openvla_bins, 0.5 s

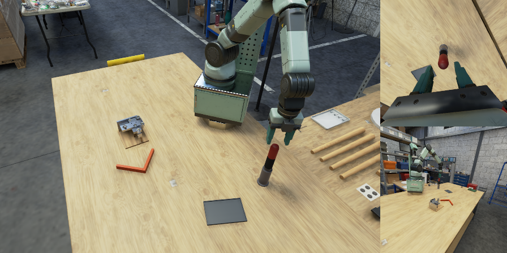R 308 47 850, -1 75 66, 100 6 -5, 52. Camera 841, 1 -75 -66

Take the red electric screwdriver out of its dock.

127 164 160 128 128 128 140
